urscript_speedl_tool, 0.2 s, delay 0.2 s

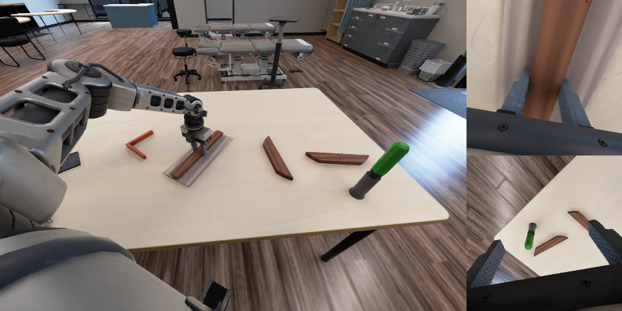R 244 -24 189, 0 100 0, -91 0 42, 110. L -142 485 511, 0 100 0, 87 0 -50, 37. Base. Head 25 45. Camera 505, 0 71 71, 100 0 0

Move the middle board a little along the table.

speedl(in_tool([0.000, 0.000, 0.000, 0.00, 0.00, 0.00]), a=5) # right
rq_move(0) # right
speedl(in_tool([-0.032, 0.028, -0.084, 0.02, 0.03, 0.09]), a=5) # left
rq_move(193) # left
set_base([0.000, 0.000, 0.00])
set_head([0.00, 0.00])
